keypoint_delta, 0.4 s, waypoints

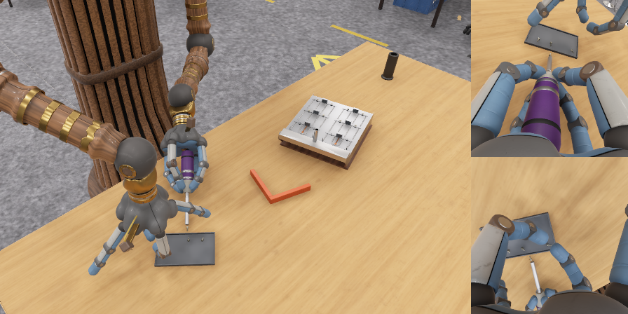R -192 813 575, 0 100 1, -56 -1 83, 13, tips 0 -16 163, 146 0 158, 0 16 162, -145 0 158. L -134 818 771, 9 44 -89, -47 -77 -43, 19, tips 0 20 177, 22 0 178, 1 -19 177, -17 0 178. Base. Camera 1630, 0 68 74, 100 0 0

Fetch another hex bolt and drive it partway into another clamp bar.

R500500500502500496497500504t500500500i500500500m500500500r500500500 L501501494507513506493490494t503484490i465501474m504522486r519498488 B500500500
